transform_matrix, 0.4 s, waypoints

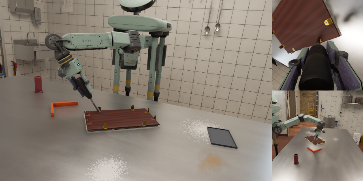R 741 0 122, -27 45 -85, 5 -87 -48, 34. Base. Camera 1494 492 403, -91 -30 -29, -34 94 8
matrix: 0.961 0.051 -0.271 0.741 0.175 -0.874 0.454 0.000 -0.213 -0.484 -0.849 0.122; gripper: 0.034
base: 0.000 0.000 0.000

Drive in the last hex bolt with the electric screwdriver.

matrix: 0.929 -0.251 -0.273 0.742 -0.102 -0.881 0.462 -0.001 -0.356 -0.401 -0.844 0.120; gripper: 0.000
